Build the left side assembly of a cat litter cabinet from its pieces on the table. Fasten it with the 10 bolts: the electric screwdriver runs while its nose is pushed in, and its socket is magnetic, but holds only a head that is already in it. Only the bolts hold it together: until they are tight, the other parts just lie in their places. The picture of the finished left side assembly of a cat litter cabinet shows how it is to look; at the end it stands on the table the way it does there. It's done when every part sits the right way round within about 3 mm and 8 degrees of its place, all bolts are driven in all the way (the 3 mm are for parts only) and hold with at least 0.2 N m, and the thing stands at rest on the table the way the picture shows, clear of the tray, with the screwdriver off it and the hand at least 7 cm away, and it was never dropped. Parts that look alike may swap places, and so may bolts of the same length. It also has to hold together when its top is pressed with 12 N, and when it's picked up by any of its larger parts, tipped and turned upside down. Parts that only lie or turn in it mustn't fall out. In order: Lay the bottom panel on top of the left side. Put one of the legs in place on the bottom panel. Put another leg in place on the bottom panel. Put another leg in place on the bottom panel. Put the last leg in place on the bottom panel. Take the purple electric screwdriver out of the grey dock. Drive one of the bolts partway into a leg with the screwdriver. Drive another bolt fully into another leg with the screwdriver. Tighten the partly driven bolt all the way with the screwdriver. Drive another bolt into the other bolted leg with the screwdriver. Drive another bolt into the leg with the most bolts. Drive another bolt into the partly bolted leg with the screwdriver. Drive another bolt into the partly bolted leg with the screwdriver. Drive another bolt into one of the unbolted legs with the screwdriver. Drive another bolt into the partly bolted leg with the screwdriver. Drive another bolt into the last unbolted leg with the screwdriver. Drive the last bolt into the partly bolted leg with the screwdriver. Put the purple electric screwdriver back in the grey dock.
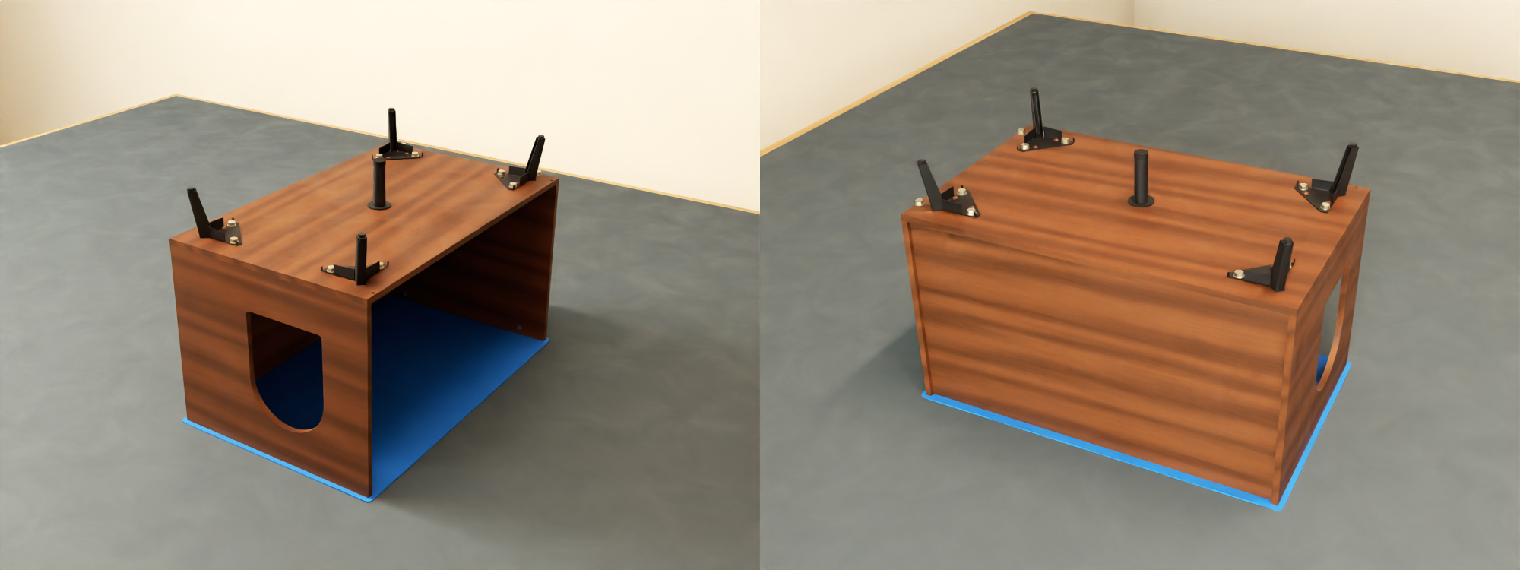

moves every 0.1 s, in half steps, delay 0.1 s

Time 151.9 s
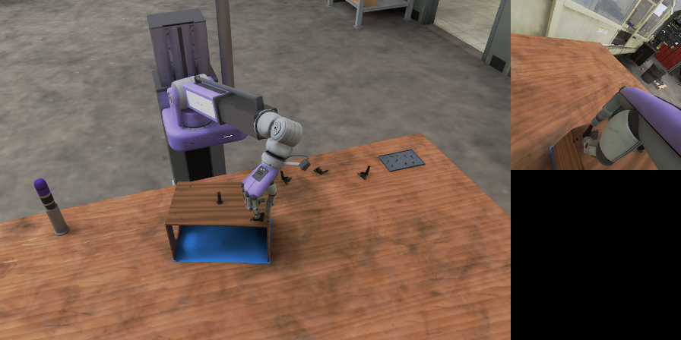C539 R501704456505600494421500439007t515529622i515566623m506536587r491531578l482532570e506662501

R511470513500494500500
R521484523500488500500
R532496532502484502500
R542506544502480502500t500499500i500501500
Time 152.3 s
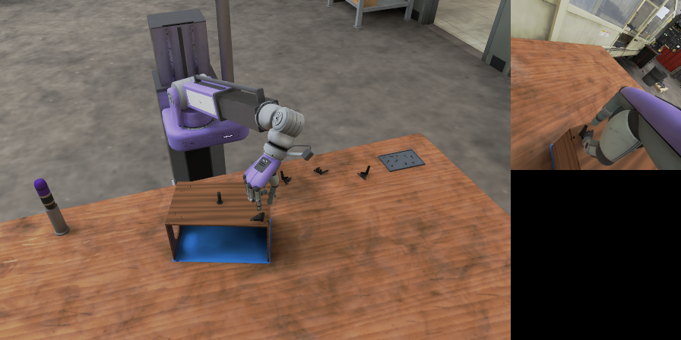C539 R504699459505600494424500434007t515529622i515566623m506536587r491531578l482532570e508657505

R551512555502476502500
R560518565500470502500
R564522569500468502500
R566524569502468500500
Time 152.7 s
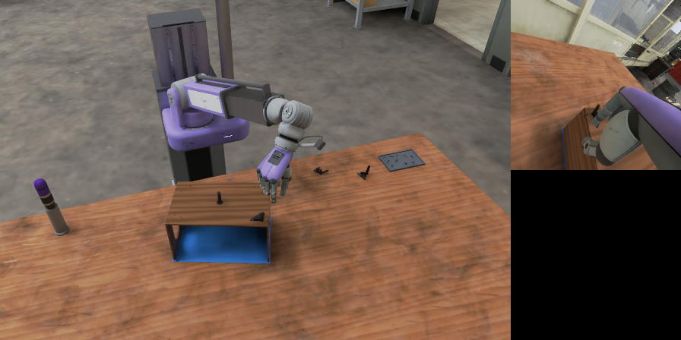C539 R516702471504600496438499421009t515528622i515567623m506536587r491531578l482532570e514661519

R568524568502470500500
R570526568502470502500
R570526568502470502500
R572526568502470500500
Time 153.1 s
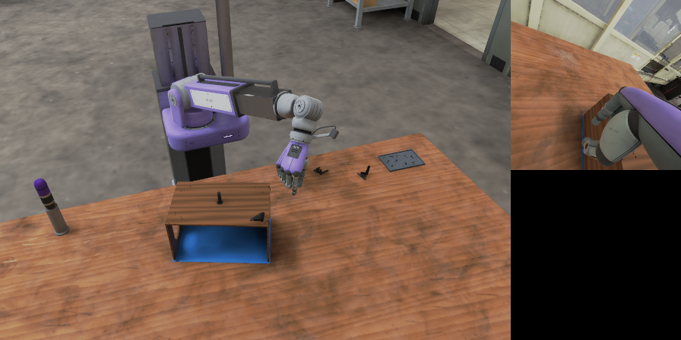C539 R531708485503600498457499410009t515528622i515567623m506536587r491531578l482532570e522666532

R574526568500470500500
R576530570500470500500
R572530570502472500500
R568528572502472498500
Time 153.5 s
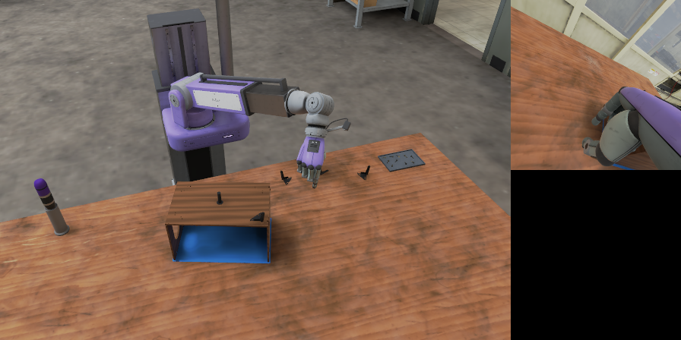C539 R547714499502600499477499403009t515528622i515567623m506536587r491531578l482532570e530671546

R568528572502472498500
R568530572502472500500
R570530570502472500500
R570528572502470500500
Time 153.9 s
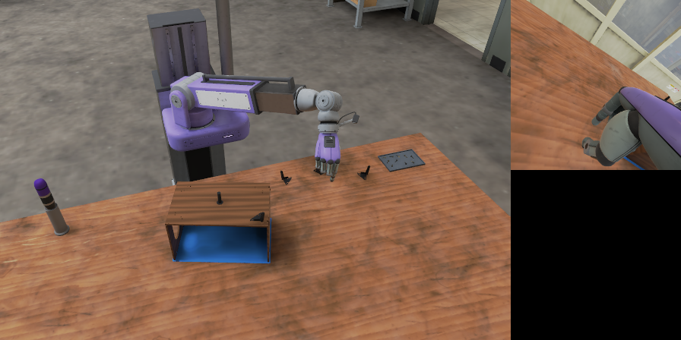C539 R561720514502600500497500400009t515528622i515567623m506536587r491531578l482532570e537677558

R570528572500470500500
R568530570500470500500
R570530570500468500500
R568530570500468500500
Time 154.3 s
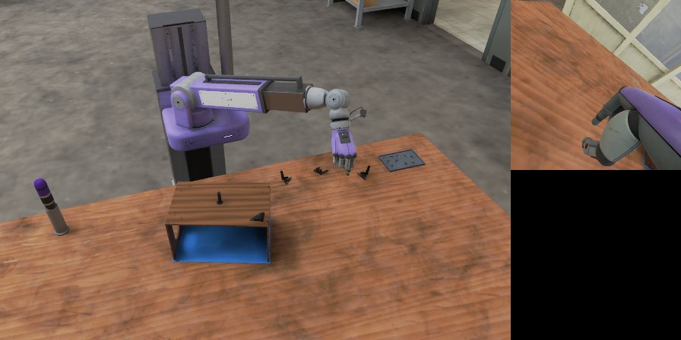C539 R576727529501600500518500402009t515528622i515567623m506536587r491531578l482532570e545682569

R568528570500470500500
R566526567500472500500
R561526559500474500500
R553528549502476500500
